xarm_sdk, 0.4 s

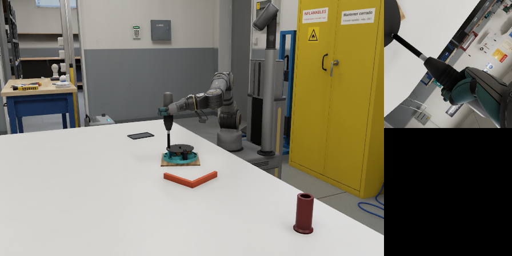R 531 263 195, 47 -86 -20, 88 48 0, 0, tips 14 38 101, 17 42 103, 4 31 101. Base. Camera 971 1521 448, -41 -88 -23, -91 42 -1
arm.set_servo_cartesian([530.9, 263.1, 195.0, 179.8, 78.2, 118.3])
arm.set_gripper_position(0)
arm.move_thumb(13.6, 38.0, 101.4)
arm.move_index(17.3, 42.3, 102.9)
arm.move_middle(4.2, 31.3, 101.0)
base.move(0.0, 0.0, 0.0)

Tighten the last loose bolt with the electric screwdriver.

arm.set_servo_cartesian([530.2, 262.3, 190.3, 180.1, 77.9, 118.6])
arm.move_thumb(20.7, 65.5, 85.1)
arm.move_index(16.4, 15.3, 83.8)
arm.move_middle(4.2, 32.8, 102.6)
base.move(0.2, -0.2, 0.0)
